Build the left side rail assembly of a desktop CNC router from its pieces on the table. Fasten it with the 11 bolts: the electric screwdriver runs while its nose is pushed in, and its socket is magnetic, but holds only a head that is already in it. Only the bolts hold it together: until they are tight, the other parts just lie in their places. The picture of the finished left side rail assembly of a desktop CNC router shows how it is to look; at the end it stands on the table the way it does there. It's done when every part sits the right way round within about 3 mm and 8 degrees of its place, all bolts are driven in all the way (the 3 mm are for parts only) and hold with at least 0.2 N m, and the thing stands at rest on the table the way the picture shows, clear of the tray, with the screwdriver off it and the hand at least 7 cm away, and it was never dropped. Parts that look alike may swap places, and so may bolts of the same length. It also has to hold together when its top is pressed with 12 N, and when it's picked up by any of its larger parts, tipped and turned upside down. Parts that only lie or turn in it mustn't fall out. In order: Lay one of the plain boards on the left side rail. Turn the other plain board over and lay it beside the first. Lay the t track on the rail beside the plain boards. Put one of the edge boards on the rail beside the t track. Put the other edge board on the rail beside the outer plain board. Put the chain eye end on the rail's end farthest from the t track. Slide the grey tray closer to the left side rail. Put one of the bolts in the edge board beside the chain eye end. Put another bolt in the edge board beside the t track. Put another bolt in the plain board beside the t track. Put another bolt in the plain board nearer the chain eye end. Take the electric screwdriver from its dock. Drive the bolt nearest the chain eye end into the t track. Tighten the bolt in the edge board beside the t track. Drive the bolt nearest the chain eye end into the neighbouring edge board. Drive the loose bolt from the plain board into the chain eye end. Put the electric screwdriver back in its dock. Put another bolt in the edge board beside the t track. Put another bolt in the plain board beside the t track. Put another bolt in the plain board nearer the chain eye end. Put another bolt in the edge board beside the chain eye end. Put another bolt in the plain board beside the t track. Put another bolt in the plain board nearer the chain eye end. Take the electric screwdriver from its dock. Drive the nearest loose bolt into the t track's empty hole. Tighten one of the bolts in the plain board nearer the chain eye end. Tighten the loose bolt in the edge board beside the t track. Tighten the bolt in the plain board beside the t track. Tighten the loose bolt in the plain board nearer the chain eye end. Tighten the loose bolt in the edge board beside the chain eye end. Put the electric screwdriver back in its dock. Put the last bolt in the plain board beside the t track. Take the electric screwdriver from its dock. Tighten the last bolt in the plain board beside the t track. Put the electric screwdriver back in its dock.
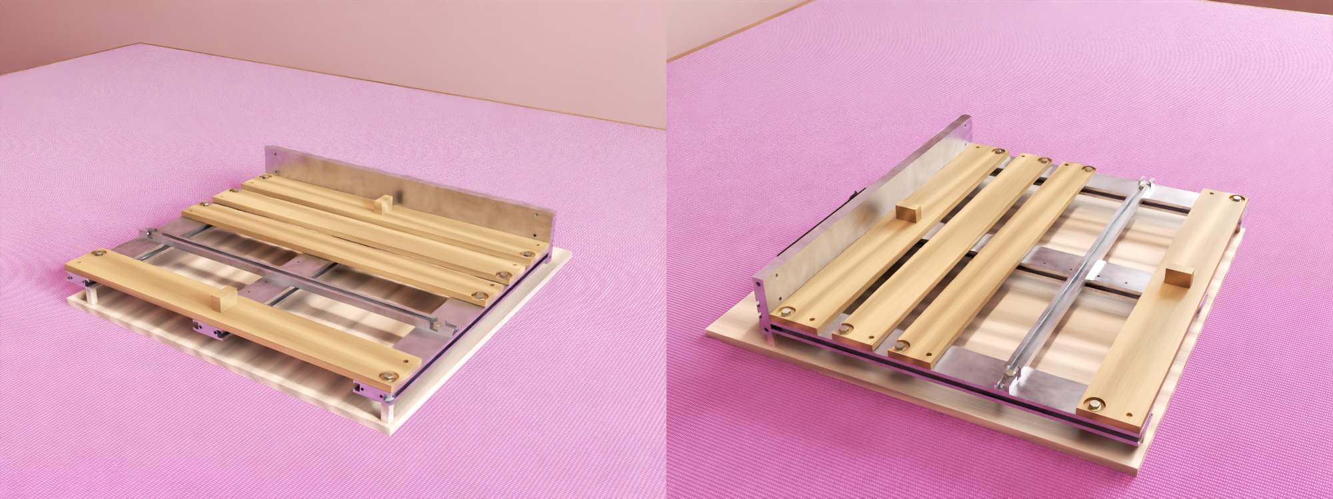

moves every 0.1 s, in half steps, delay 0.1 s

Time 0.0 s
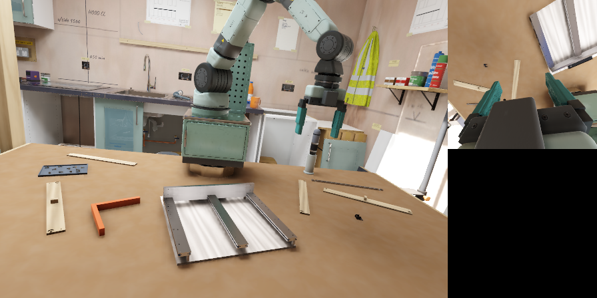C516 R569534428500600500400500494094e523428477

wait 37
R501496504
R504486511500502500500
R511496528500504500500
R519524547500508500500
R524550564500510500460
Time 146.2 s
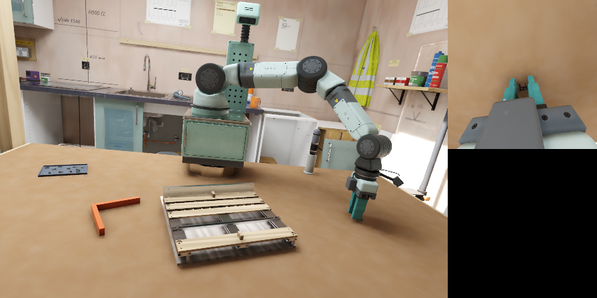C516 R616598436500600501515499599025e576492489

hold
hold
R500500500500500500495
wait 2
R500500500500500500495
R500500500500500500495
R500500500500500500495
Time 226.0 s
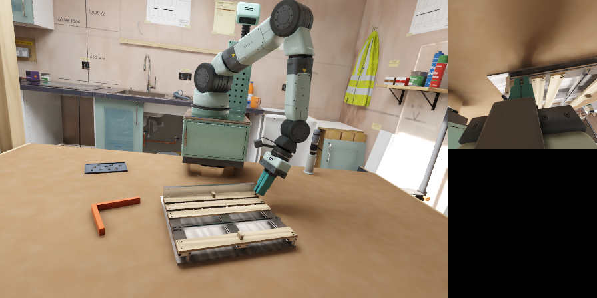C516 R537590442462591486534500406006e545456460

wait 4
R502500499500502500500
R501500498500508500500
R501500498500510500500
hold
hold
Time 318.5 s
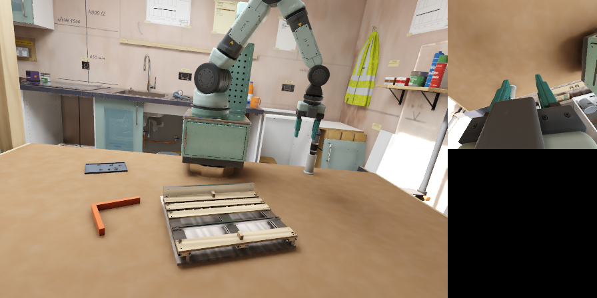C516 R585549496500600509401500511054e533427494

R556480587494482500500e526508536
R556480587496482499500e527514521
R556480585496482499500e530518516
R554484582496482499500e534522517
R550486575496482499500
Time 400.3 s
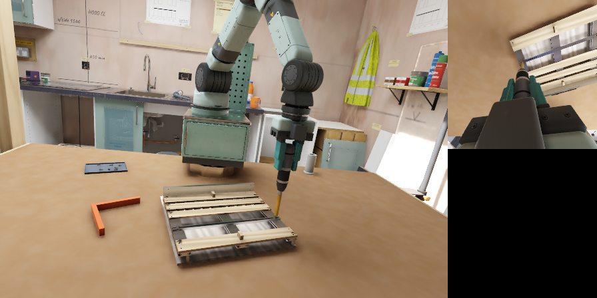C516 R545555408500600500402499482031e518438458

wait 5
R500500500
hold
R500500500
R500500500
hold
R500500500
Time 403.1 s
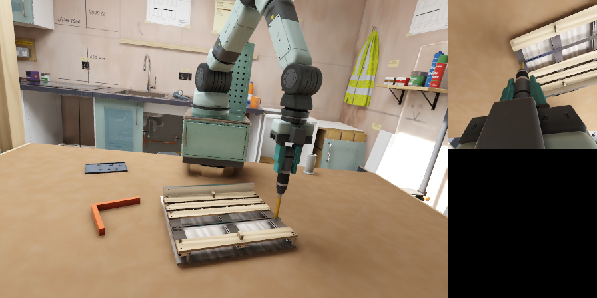C516 R545557408500600500402500482031e519439458

hold
hold
hold
hold
hold
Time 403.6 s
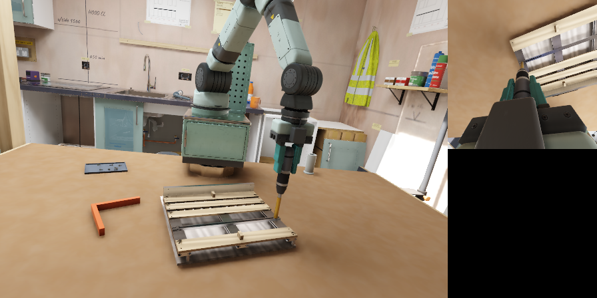C516 R545557408500600500402500482031e519439458

hold
R502502501
hold
R501500502
R499500502499502498500
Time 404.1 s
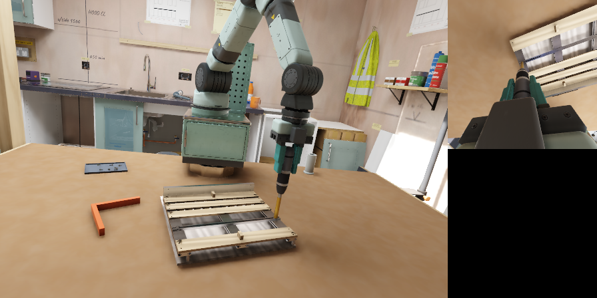C516 R546557408499600499402499482031e519439458

hold
R498502501
hold
R499500498
R499500498
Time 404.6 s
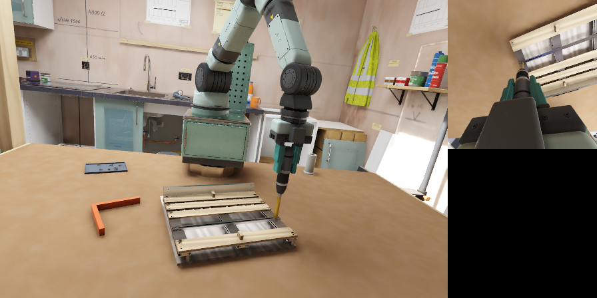C516 R545557409500600499401500483031e519438458

hold
R499502498
R501500498
hold
R502500499
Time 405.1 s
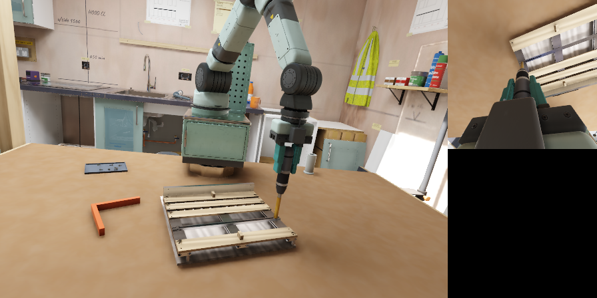C516 R545557408500600500401500483031e519439457

hold
R502500499
R502500501
hold
R500500500
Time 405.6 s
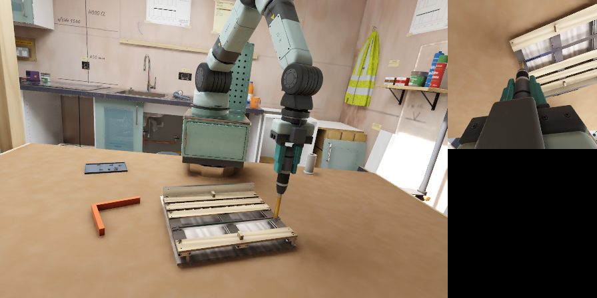C516 R546557408499600499401499483031e519439458

hold
hold
R500502500
hold
hold
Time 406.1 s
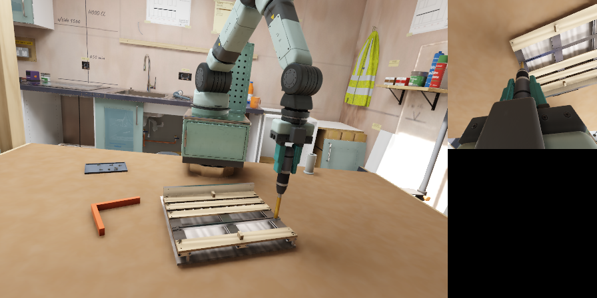C516 R546557408500600499401499483031e519438458

hold
hold
hold
hold
R498506501
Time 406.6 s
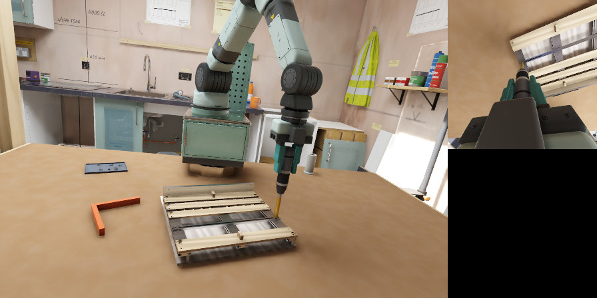C516 R546557408500600499401500483031e519438458

hold
R498506501
R498506501
R498508501
hold
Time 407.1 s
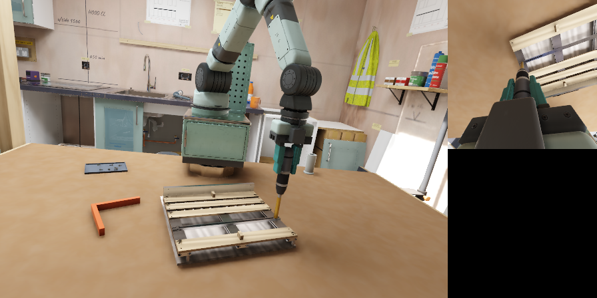C516 R545557408500600499401500483031e519439457

hold
R500508500
hold
hold
R498508501
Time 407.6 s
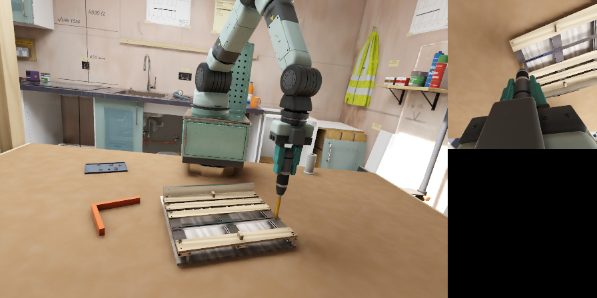C516 R545558408500600499401500483031e519439457

hold
hold
hold
R498508501
hold
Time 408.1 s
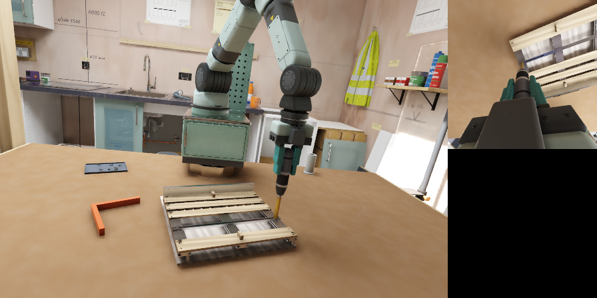C516 R545558408500600499401500483031e519439457

hold
R500508500
hold
R498508501
R498508501
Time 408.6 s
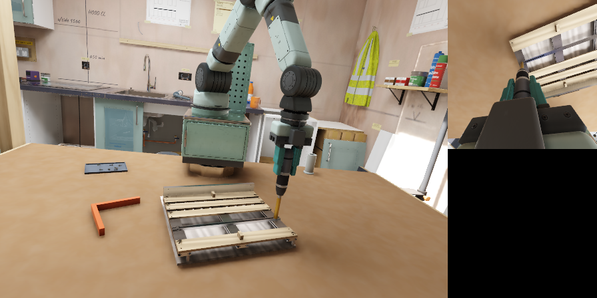C516 R545558408500600499401500483031e519439457

hold
hold
R498508501
hold
hold
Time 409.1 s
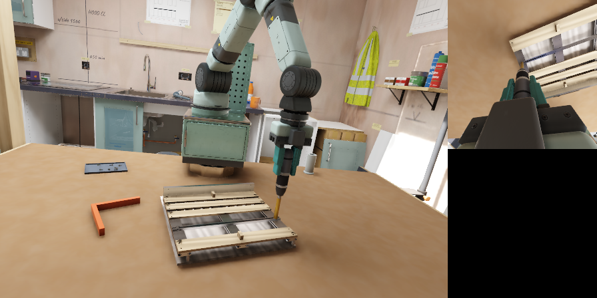C516 R545558408500600499401500483031e519439457

R500508500
R500510500
hold
hold
hold
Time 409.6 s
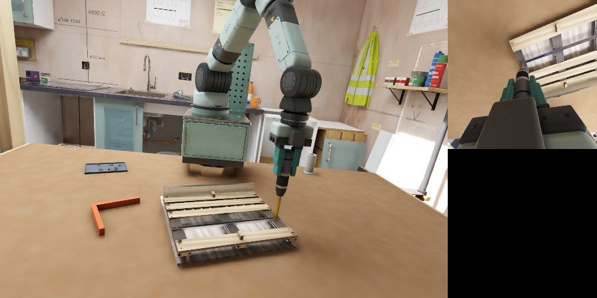C516 R545559408500600499401500483031e519439457

hold
hold
R499508502
hold
R498508501
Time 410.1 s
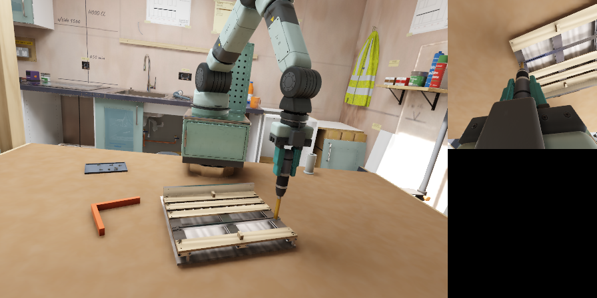C516 R545559408500600499401500483031e519439457

hold
hold
hold
hold
hold
